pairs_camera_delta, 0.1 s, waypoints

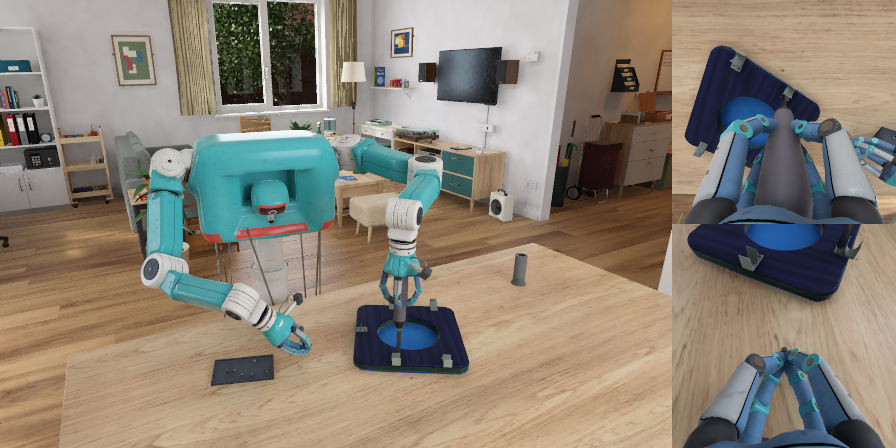R -77 309 1158, 68 60 43, -23 72 -65, 0, tips 0 -4 123, 5 0 123, 0 6 124, -6 0 124. L 151 180 1085, 1 94 33, -30 32 -90, 22, tips 0 17 122, 18 0 122, 0 -18 122, -17 0 122. Base. Camera 703, -2 -95 -32

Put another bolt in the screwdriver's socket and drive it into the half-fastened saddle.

R: position x=+0 y=+0 z=+0 rotation rx=+0.2 ry=+0.3 rz=+0.9 thumb thumb_x=+0 thumb_y=+22 thumb_z=-16 index index_x=-31 index_y=+0 index_z=-25 middle middle_x=+0 middle_y=-32 middle_z=-26 ring ring_x=+32 ring_y=+0 ring_z=-27 | L: position x=-16 y=-42 z=-5 rotation rx=-0.9 ry=-13.7 rz=-0.5 grip=-14 thumb thumb_x=-1 thumb_y=-30 thumb_z=-23 index index_x=-41 index_y=-3 index_z=-39 middle middle_x=-2 middle_y=+43 middle_z=-42 ring ring_x=+43 ring_y=-3 ring_z=-42 | base forward=+0 left=+0 turn_left=+0.0
